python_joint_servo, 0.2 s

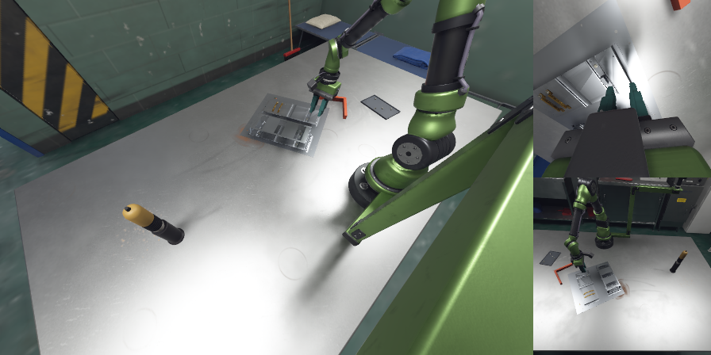R joints 14 24 -6 115 -3 51 39, 355 -105 57, 0 9 -100, -98 -18 -2, 27. Camera 31 455 531, 39 -35 -85, -66 -75 0
arm.servo_j([0.249, 0.418, -0.104, 2.005, -0.046, 0.882, 0.673])
arm.gripper.move(0.027)

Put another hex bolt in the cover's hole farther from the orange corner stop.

arm.servo_j([0.425, 0.405, -0.094, 1.999, 0.061, 0.968, 0.664])
